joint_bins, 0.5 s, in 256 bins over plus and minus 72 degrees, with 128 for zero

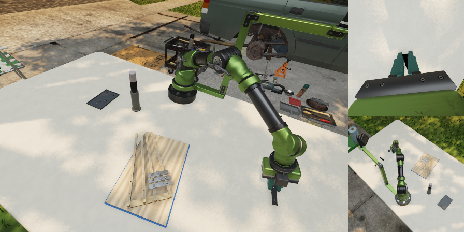R joints -47 60 12 57 -14 60 26, 336 522 34, -4 30 -95, -14 94 30, 15. Camera 721 275 562, -66 -29 -69, -47 88 8

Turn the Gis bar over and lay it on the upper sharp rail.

137 115 128 144 131 125 128 34
